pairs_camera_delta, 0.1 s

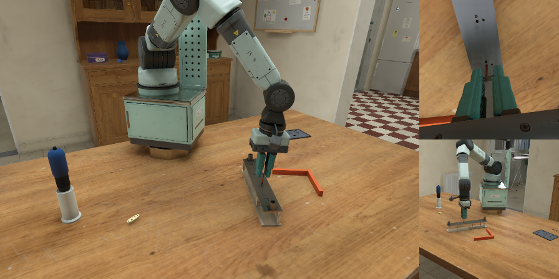R 152 92 740, -9 91 40, -99 -5 -10, 14. Camera 472, 2 -92 -40

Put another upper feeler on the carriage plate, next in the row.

position x=-3 y=+3 z=+1 rotation rx=+0.1 ry=+1.0 rz=-2.2 grip=-14
